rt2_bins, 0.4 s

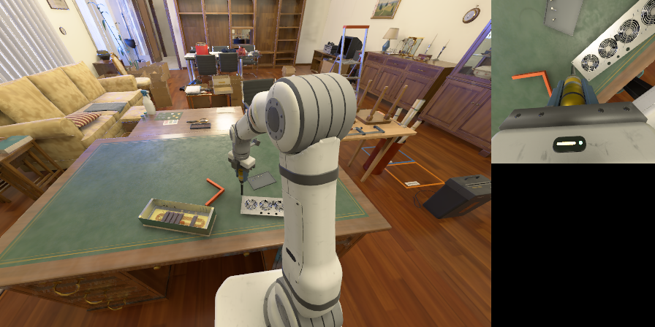R 517 95 178, 0 0 -100, -74 -67 0, 32. Base. Camera 7 140 709, 74 -9 -66, -12 -99 0

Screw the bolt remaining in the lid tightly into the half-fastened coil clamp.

0 125 141 134 128 128 133 255 128 128 128
